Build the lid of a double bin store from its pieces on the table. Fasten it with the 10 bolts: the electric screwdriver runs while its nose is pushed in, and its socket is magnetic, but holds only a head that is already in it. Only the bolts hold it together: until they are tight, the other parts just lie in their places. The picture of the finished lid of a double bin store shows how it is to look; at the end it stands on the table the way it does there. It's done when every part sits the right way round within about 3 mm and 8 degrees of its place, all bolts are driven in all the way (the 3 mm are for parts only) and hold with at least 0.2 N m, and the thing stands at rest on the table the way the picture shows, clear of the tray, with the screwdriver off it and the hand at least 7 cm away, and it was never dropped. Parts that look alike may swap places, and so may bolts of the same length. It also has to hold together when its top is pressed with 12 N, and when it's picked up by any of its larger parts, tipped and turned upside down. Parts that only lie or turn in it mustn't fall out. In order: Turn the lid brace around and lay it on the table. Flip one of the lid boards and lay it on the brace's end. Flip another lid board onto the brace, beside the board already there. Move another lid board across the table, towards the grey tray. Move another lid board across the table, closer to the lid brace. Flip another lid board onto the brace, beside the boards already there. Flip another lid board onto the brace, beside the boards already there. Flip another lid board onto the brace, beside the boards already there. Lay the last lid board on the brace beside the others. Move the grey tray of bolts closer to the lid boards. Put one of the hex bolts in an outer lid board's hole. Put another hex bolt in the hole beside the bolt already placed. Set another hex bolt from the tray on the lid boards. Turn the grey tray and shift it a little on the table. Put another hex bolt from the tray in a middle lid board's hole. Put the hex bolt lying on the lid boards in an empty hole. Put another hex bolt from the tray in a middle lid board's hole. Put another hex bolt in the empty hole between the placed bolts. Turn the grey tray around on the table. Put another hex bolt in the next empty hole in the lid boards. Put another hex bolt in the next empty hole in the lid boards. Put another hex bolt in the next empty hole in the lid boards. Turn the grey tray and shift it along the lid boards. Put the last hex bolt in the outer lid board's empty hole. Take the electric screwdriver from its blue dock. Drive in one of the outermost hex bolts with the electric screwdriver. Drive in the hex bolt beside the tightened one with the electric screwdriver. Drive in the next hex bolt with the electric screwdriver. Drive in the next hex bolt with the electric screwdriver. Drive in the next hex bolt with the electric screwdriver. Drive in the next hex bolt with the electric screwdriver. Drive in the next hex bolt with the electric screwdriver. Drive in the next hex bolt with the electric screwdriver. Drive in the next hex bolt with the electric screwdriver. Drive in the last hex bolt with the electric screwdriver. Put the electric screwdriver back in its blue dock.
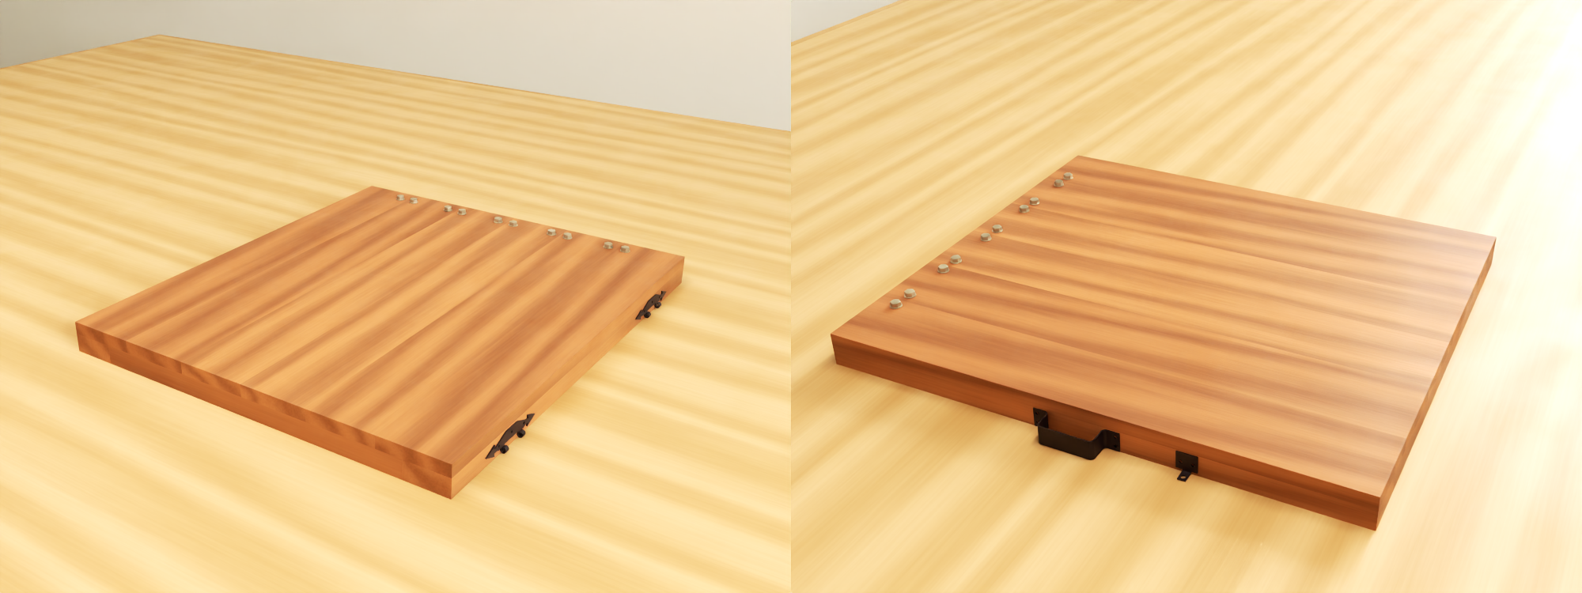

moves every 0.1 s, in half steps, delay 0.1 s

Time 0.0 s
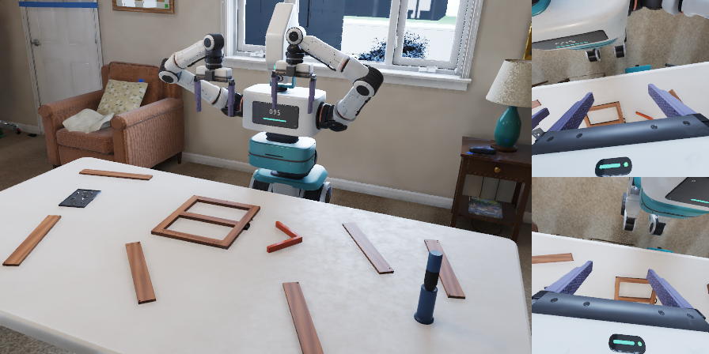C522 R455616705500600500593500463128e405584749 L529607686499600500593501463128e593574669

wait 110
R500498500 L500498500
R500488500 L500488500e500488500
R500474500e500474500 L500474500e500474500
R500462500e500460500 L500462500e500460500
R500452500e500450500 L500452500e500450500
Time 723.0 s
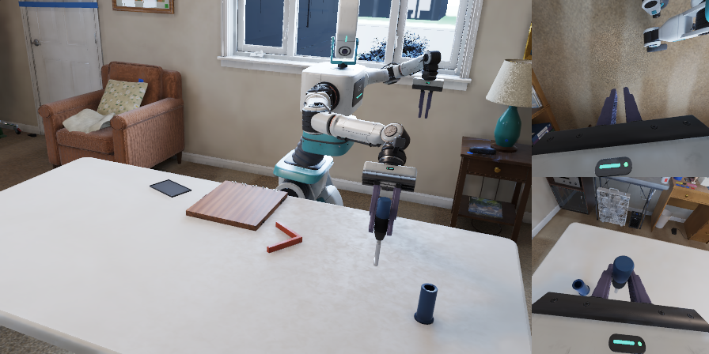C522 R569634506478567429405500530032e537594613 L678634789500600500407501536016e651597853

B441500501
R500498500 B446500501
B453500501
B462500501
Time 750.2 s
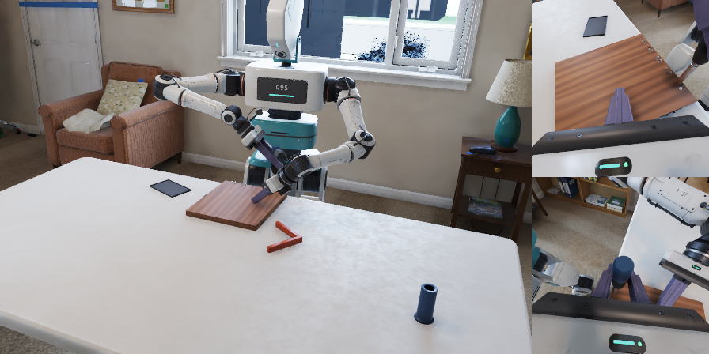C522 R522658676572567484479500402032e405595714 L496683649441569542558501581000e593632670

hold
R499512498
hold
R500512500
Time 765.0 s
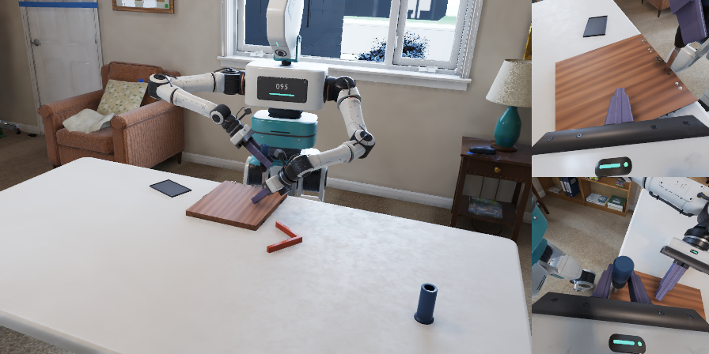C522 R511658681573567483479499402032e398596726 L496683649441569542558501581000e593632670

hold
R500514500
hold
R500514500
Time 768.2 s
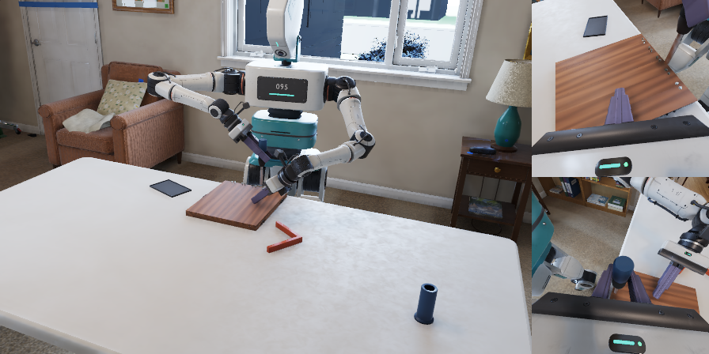C522 R508654682572567484478499402032e396595730 L496683649441569542558501581000e593632670

R479504508
R488506502
R496510500
R499514498
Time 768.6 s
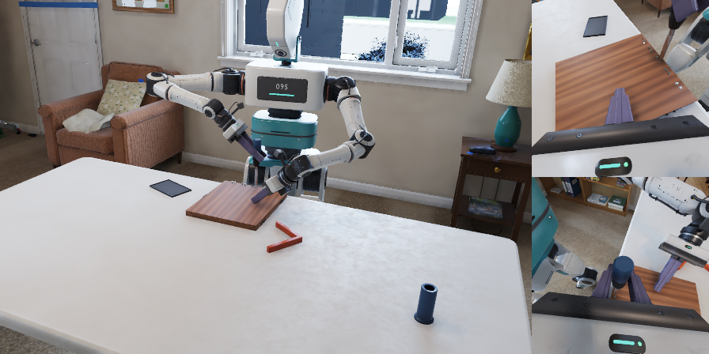C522 R504655684572567484479499402032e393596735 L496683649441569542558501581000e593632670

R500516500
R500514500
R500516500
R500514500
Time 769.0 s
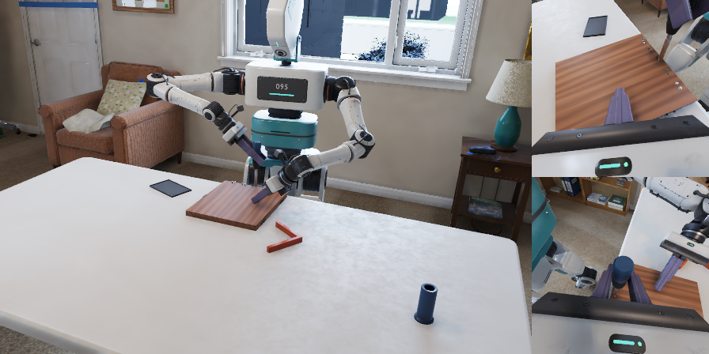C522 R504657684572567483479499402032e393597735 L496683649441569542558501581000e593632670

R499512498
R499512498
hold
R500514500
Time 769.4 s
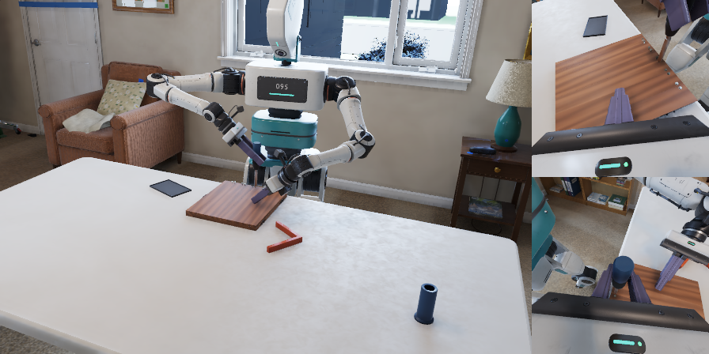C522 R504658684572567484479500402032e393597735 L496683649441569542558501581000e593632670

hold
hold
R501514502
hold
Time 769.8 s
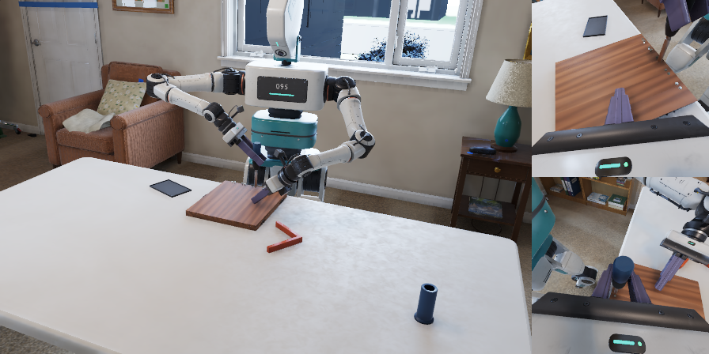C522 R504658684572567484479499402032e393597735 L496683649441569542558501581000e593632670

R498512501
R498512501
hold
hold
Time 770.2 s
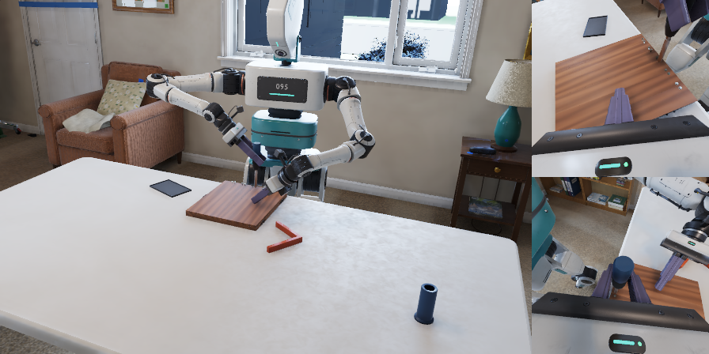C522 R504658684573567484479499402032e393597735 L496683649441569542558501581000e593632670

hold
R500512500
R500514500
hold
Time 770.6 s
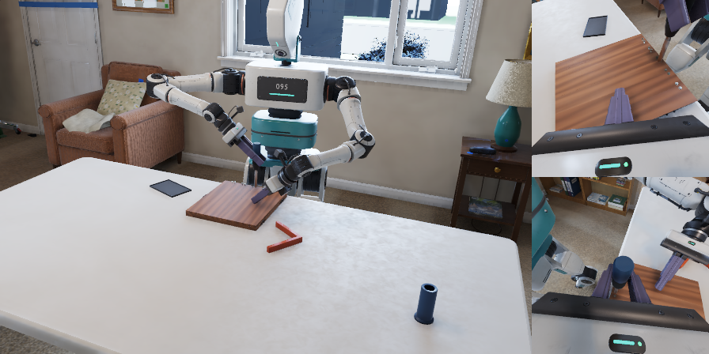C522 R504658684572567484479499402032e393597735 L496683649441569542558501581000e593632670

hold
hold
R499514498
hold
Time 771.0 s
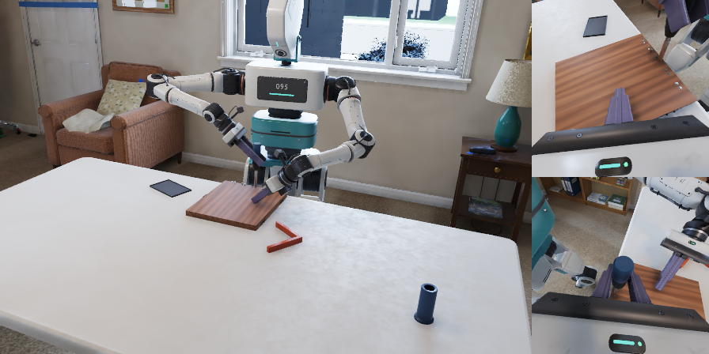C522 R504658684572567484479499402032e393598735 L496683649441569542558501581000e593632670

R500514500
hold
hold
hold
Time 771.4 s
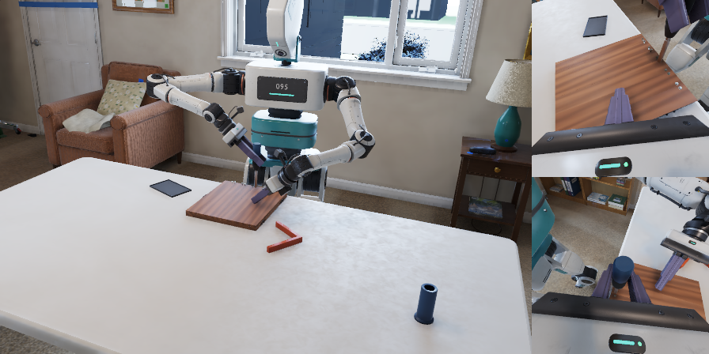C522 R504658684572567484479499402032e393598735 L496683650441569542558501581000e593632670

R500514500
hold
hold
R500514500
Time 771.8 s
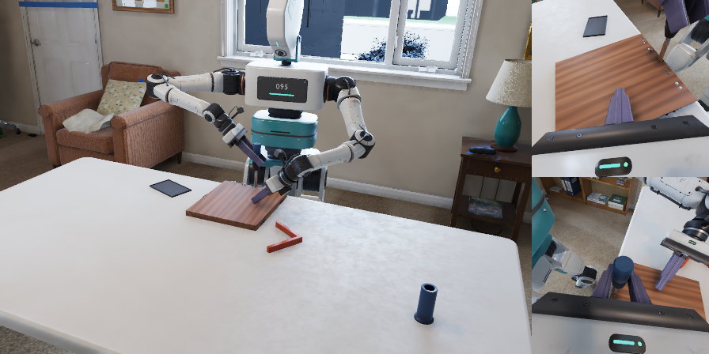C522 R504659684572567484479499402032e393598735 L496683650441569542558501581000e593632670

hold
hold
R499514503
hold
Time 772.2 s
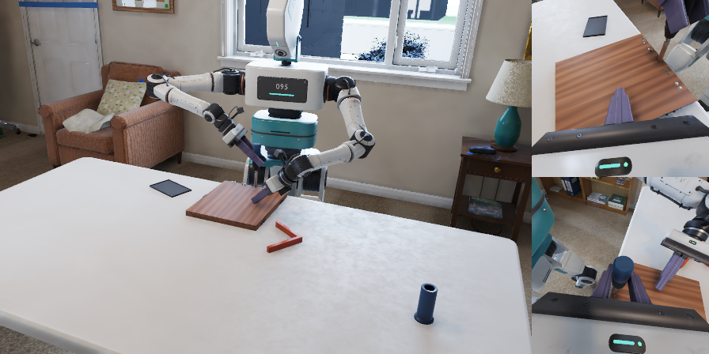C522 R504659684572567484479499402032e393598735 L496683650441569542558501581000e593632670

hold
hold
R500512500
hold
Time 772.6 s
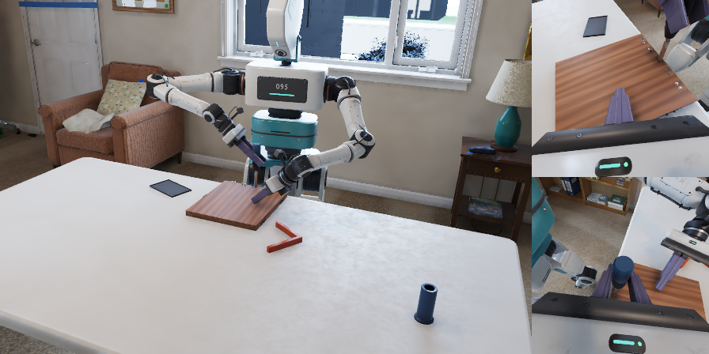C522 R504659684573567483479499402032e393598735 L496683649441569542558501581000e593632670

hold
hold
hold
hold
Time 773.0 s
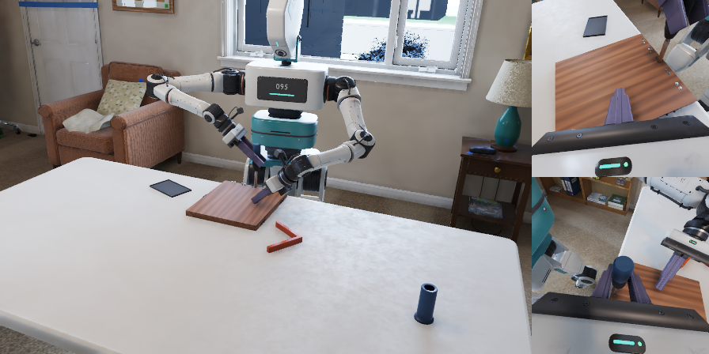C522 R504659684572567484479499402032e393598735 L496683649441569542558501581000e593632670

hold
hold
hold
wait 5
R501504502
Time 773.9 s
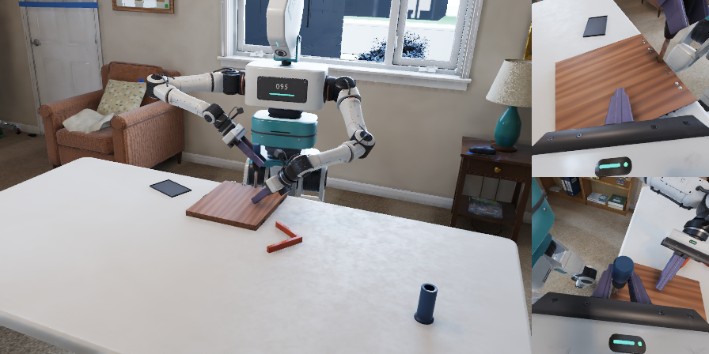C522 R504659684572567484479499402032e393598735 L496683649441569542558501581000e593632670

R501496502e500492500
R498484501 Le500500500
R496474501e498488505
R496472501
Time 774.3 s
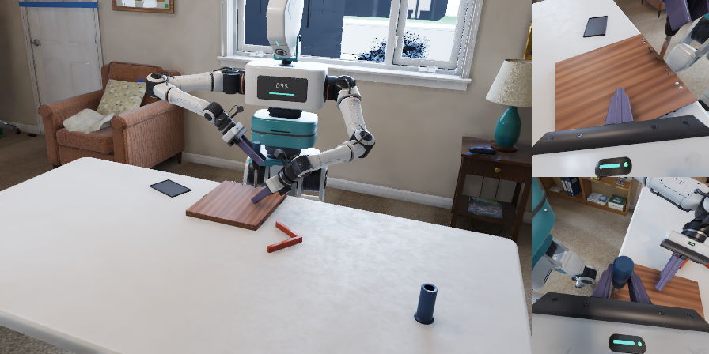C522 R503657684572567484479499402032e393597735 L496683649441569542558501581000e593632670

R496484500
R491498504
R487502505
R489504504
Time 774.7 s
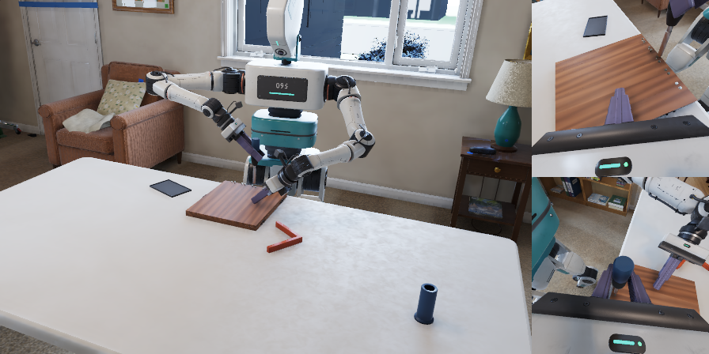C522 R501654685572567484479499402032e392596738 L496683649441569542558500581000e593631670

R494504502
R497508499
R499510498
R500512500
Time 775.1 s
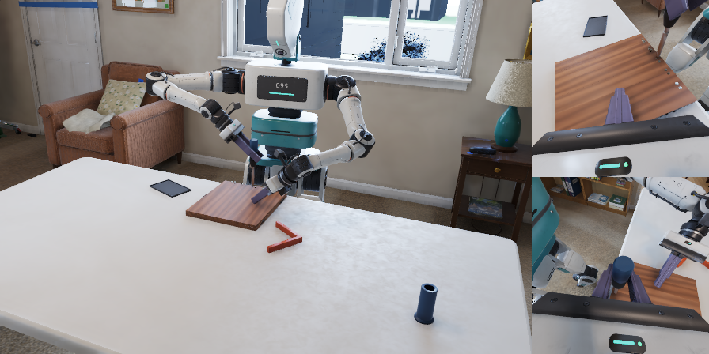C522 R501656685572567484479499402032e392596739 L496683649441569542558500581000e593631670

R501514502
R500516500
R500516500
R500514500
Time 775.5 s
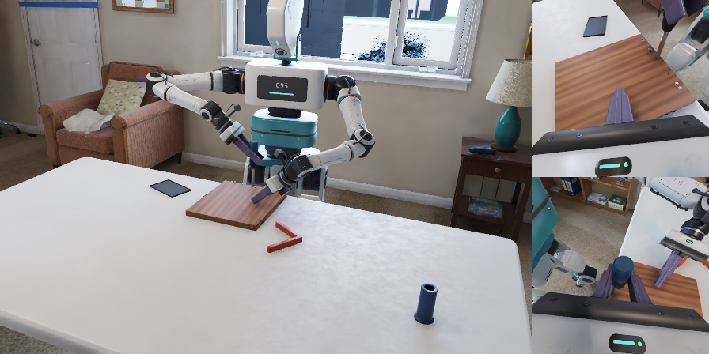C522 R501657685572567483479499402032e392597739 L496683649441569542558501581000e592631670

R499514503
R501516504
R503516503
hold
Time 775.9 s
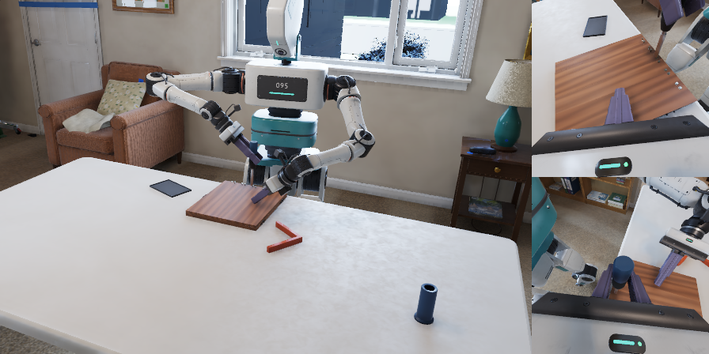C522 R501657685572568484479500402032e392597738 L496683650441569542558501581000e592631670

R500518500
hold
hold
hold
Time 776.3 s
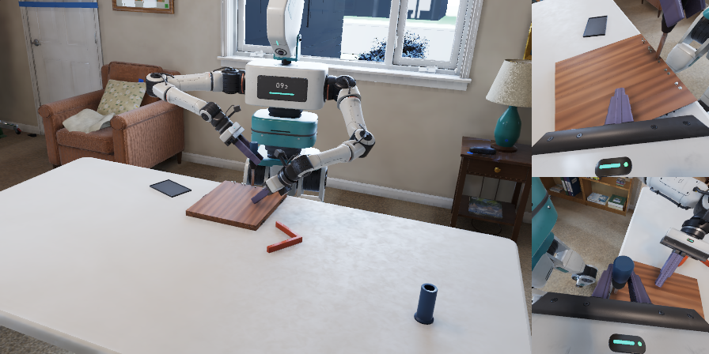C522 R501658685573567483479499402032e392597739 L496683650441569542558501581000e593631670

R498514501
hold
R498514501
hold
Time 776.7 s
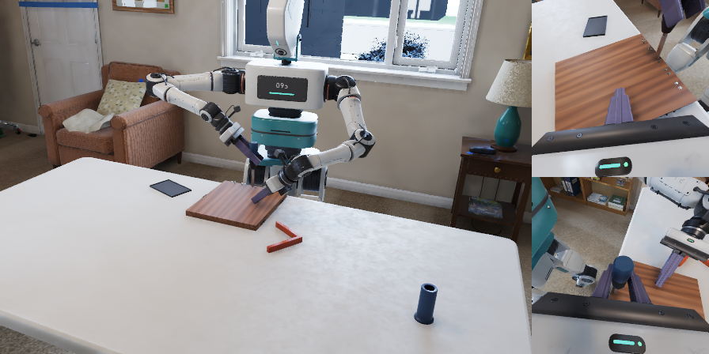C522 R501658685573567483479499402032e392597739 L496683650441569542558501581000e592631670

hold
R499514503
hold
hold
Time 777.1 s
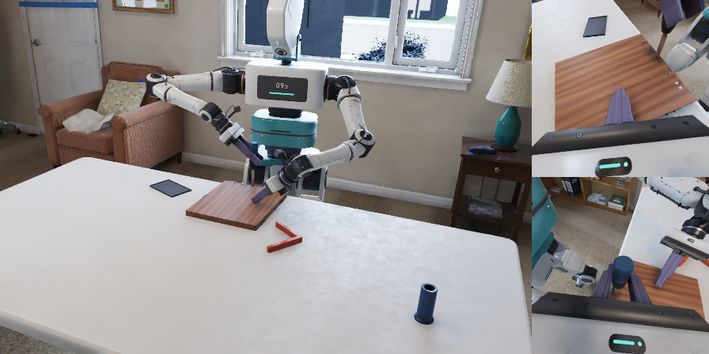C522 R501658685573567483479499402032e392597739 L496683650441569542558501581000e592631670

R498514501
hold
hold
hold
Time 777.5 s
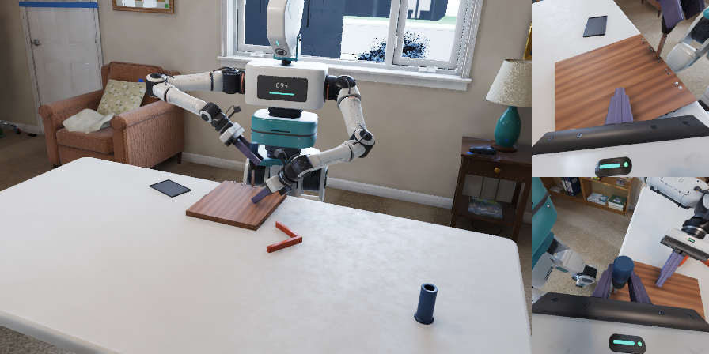C522 R501658685573567483479499402032e392597739 L496683650441569542558501581000e592631670

R499514503
hold
hold
R498514501
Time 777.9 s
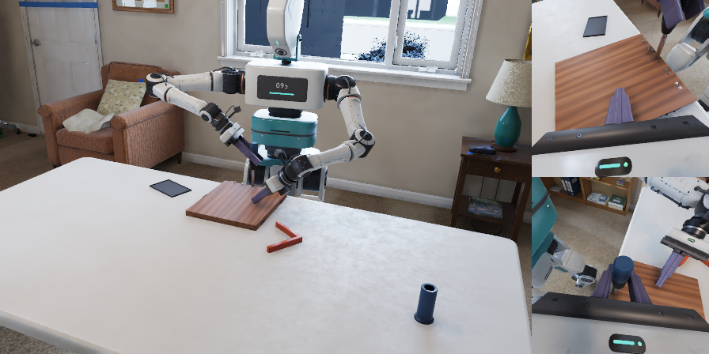C522 R501658685573567483479499402032e392598739 L496683650441569542558501581000e592631670

hold
R498514501
hold
hold
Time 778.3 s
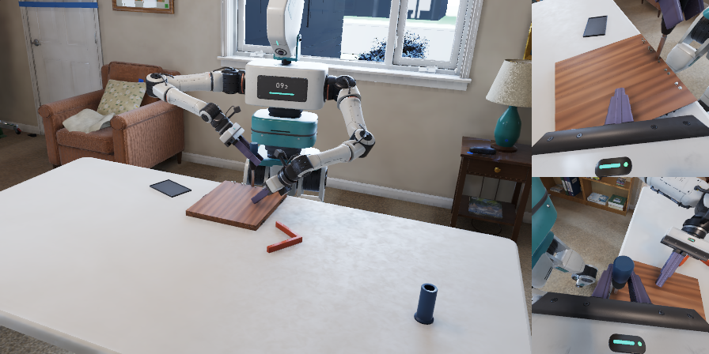C522 R501658685573567483479499402032e392598739 L496683650441569542558501581000e592631670

hold
R498514501
hold
R498514501
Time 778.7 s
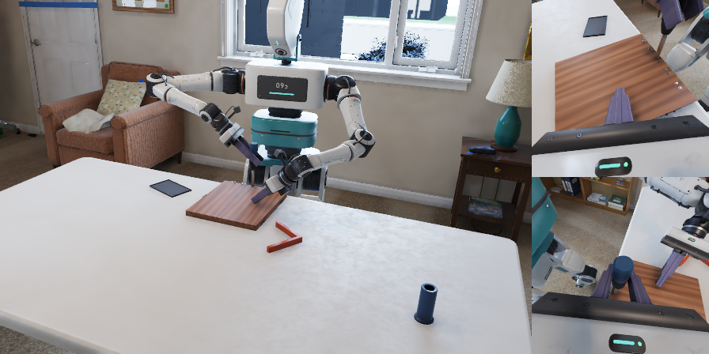C522 R501659685573567483479499402032e392598739 L496683650441569542558501581000e592631670

hold
R498514501
hold
hold
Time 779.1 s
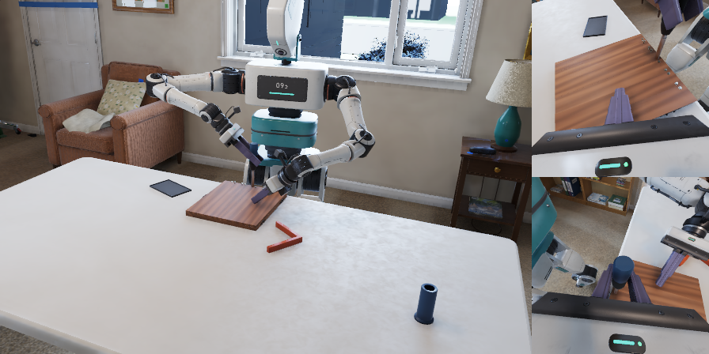C522 R501659685573567483479499402032e392598739 L496683650441569542558501581000e592631670

R498514501
hold
hold
hold
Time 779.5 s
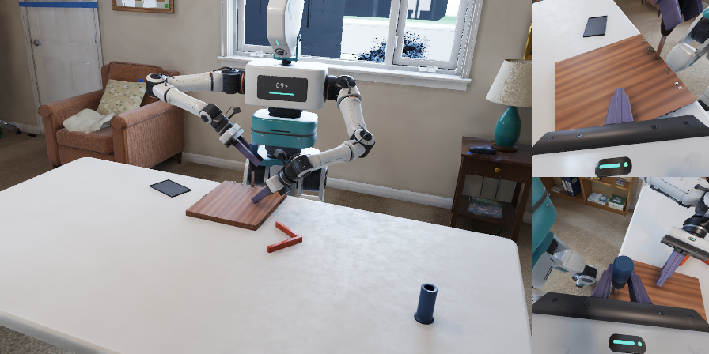C522 R501659685573567483479499402032e392598739 L496683650441569542558501581000e592631670

hold
hold
hold
hold
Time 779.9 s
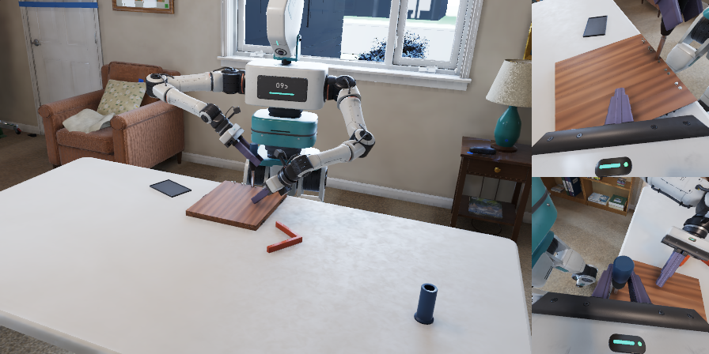C522 R501659685573567484480499402032e392598739 L496683650441569542558501581000e592631670

hold
hold
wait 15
R501504502
R501494502
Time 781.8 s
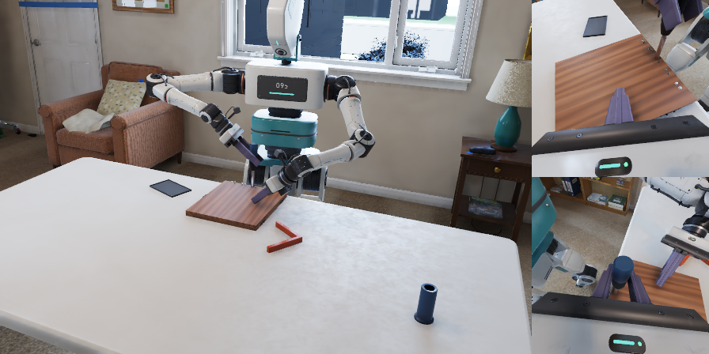C522 R501659685573567483479499402032e392598739 L496683650441569542558501581000e592631670

R500480500
R500470500
R494472502
R487490505
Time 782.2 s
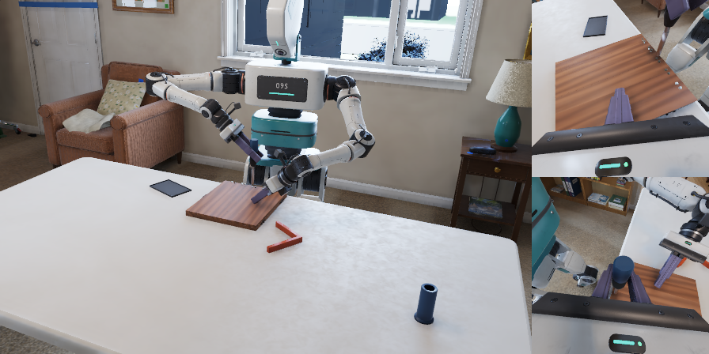C522 R500654685572567484479499402032e392596740 L496683649441569542558500581000e592631670

R476500511
R467504515
R472504511
R481502507
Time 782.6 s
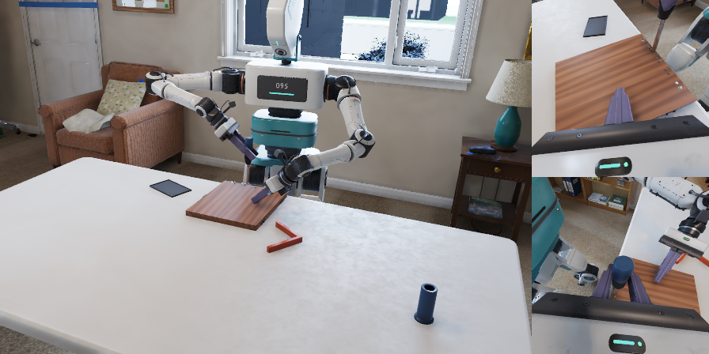C522 R495654687572567484478499402032e390597746 L496683649441569542558500581000e593631670

R491506504
R496510500
R499514498
R500516500
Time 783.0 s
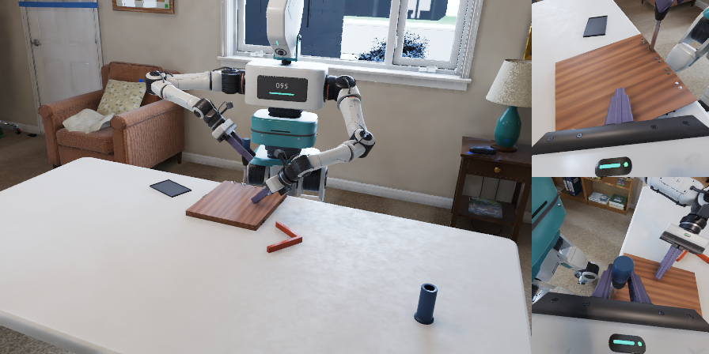C522 R493656688572567484479499402032e389597749 L496683649441569542558500581000e593631670

R500514500
R500514500
R500514500
R501514502
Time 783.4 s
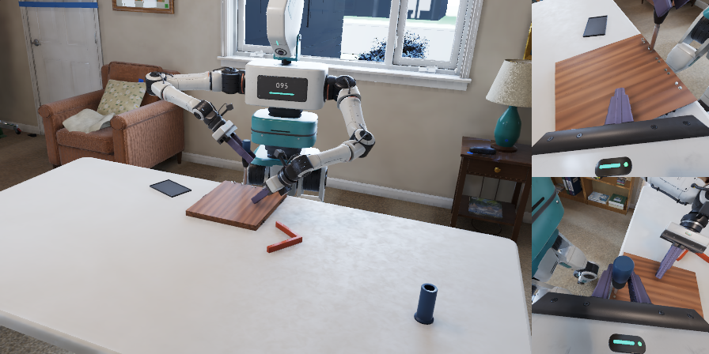C522 R493657688572567483479499402032e390598748 L496683649441569542558501581000e593631670

R501516504
R501516502
hold
R500512500
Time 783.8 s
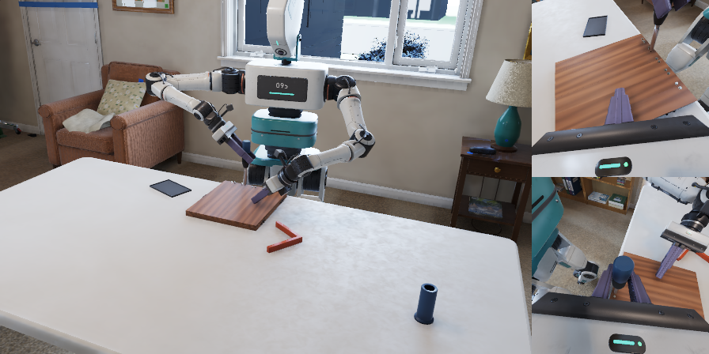C522 R493658688572567483479499402032e390598748 L496683650441569542558501581000e592631670

hold
R498512501
hold
R498514501
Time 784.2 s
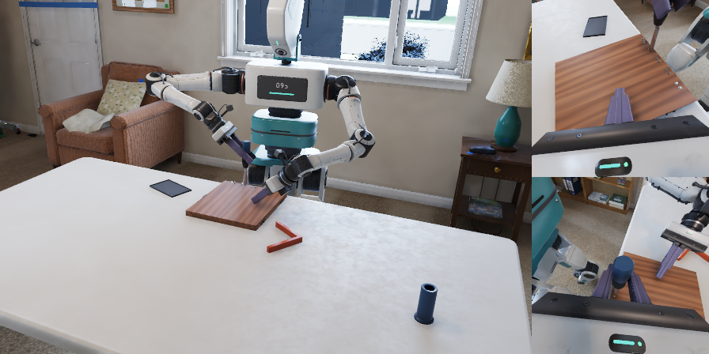C522 R493658688573567483479499402032e390598748 L496683650441569542558501581000e592631670

hold
hold
R500512500
R501512502
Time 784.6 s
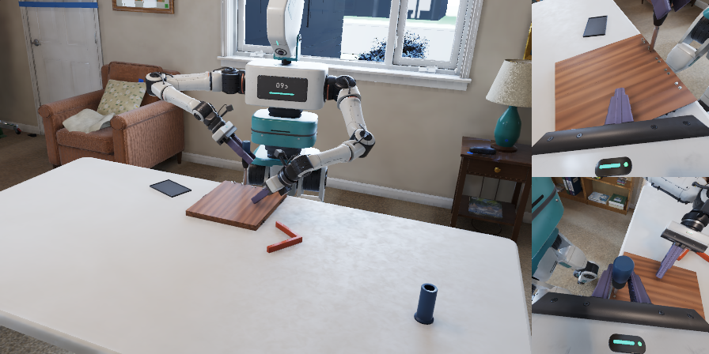C522 R493658688573567483479499402032e390598748 L496683650441569542558501581000e592631670

hold
R501514502
hold
R498514501
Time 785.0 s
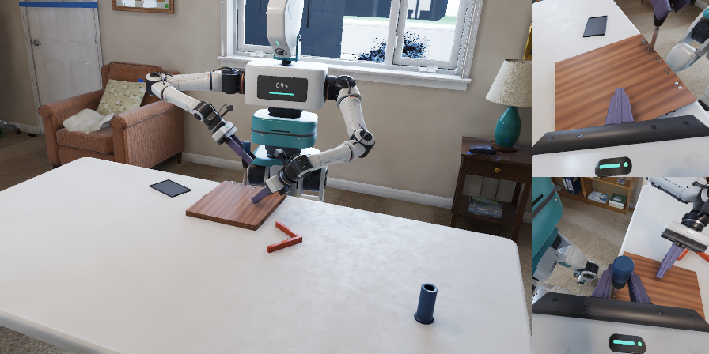C522 R493658688572567483479499402032e390598748 L496683650441569542558501581000e592631670

hold
hold
hold
hold
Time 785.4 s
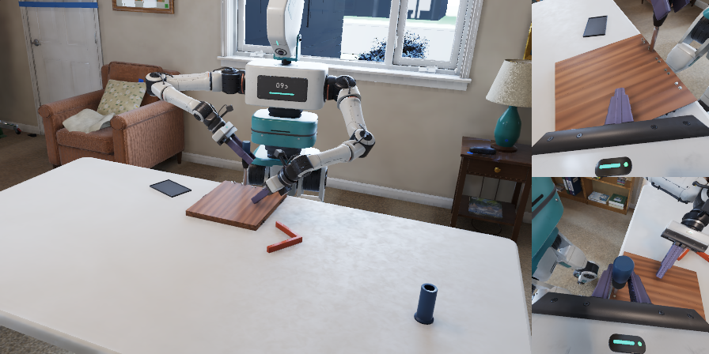C522 R493658688573567483479499402032e390598748 L496683650441569542558501581000e592631670

R498514501
hold
hold
hold
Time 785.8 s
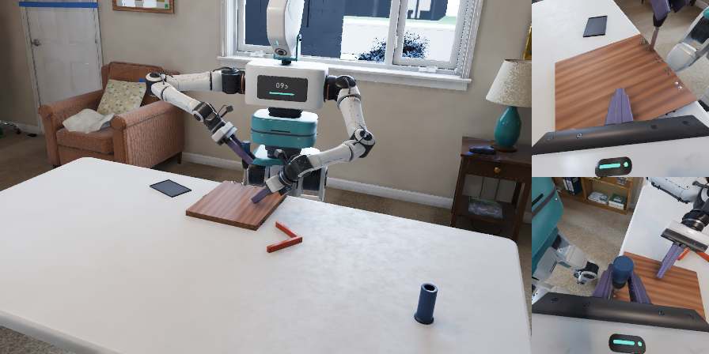C522 R493658688573567483479499402032e390598748 L496683650441569542558501581000e592631670

hold
R498514501
hold
hold
